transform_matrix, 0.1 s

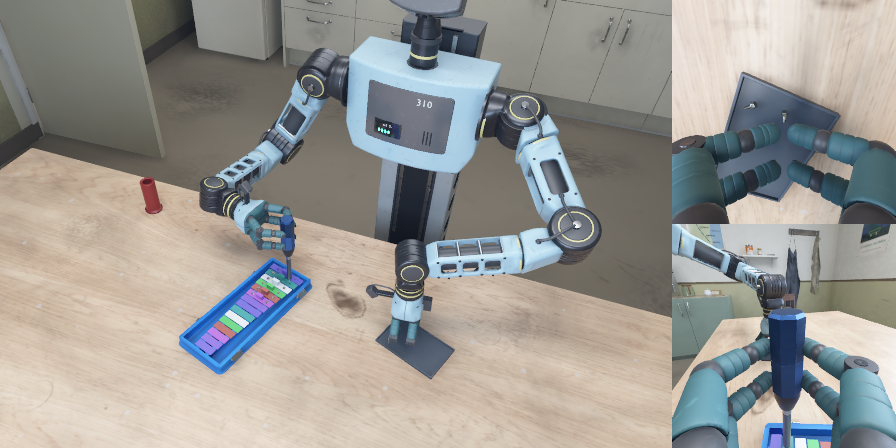R 396 -164 176, 17 99 -4, 99 -17 -1, 20, tips 19 -17 128, 19 19 130, -19 20 130, -19 -17 129. L 409 141 16, -1 7 -100, -99 -13 0, 4, tips 19 10 109, 19 -10 109, -19 -10 109, -19 10 109. Base. Camera 1144 276 987, -68 -29 -67, -42 91 3
right matrix: 0.013 0.986 0.167 0.396 0.036 -0.168 0.985 -0.164 0.999 -0.007 -0.037 0.176; gripper: 0.020; thumb: 0.019 -0.017 0.128; index: 0.019 0.019 0.130; middle: -0.019 0.020 0.130; ring: -0.019 -0.017 0.129
left matrix: 0.132 -0.991 -0.006 0.409 -0.989 -0.132 0.070 0.141 -0.070 -0.003 -0.998 0.016; gripper: 0.004; thumb: 0.019 0.010 0.109; index: 0.019 -0.010 0.109; middle: -0.019 -0.010 0.109; ring: -0.019 0.010 0.109
base: 0.000 0.000 0.000

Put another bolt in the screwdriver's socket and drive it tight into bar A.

right matrix: 0.013 0.986 0.167 0.398 0.036 -0.167 0.985 -0.164 0.999 -0.007 -0.037 0.171; gripper: 0.006; thumb: 0.019 0.005 0.118; index: 0.019 -0.018 0.108; middle: -0.019 -0.017 0.108; ring: -0.019 0.017 0.109
left matrix: 0.132 -0.991 -0.007 0.409 -0.989 -0.132 0.070 0.142 -0.070 -0.003 -0.998 0.011; gripper: 0.005; index: 0.019 -0.011 0.109; ring: -0.019 0.011 0.109
